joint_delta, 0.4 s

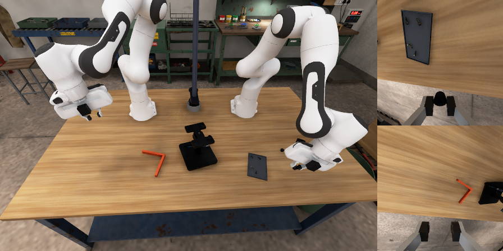R joints -55 -30 33 148 28 66 -57, 420 -468 297, -1 17 -98, -29 94 17, 32. L joints -6 19 -3 125 33 43 -45, 599 407 129, 0 -36 -93, 18 92 -35, 19. Camera 991 -105 770, -72 5 -69, 6 100 1

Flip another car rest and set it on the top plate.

R535550517448637590649500 L477444561511626602398496
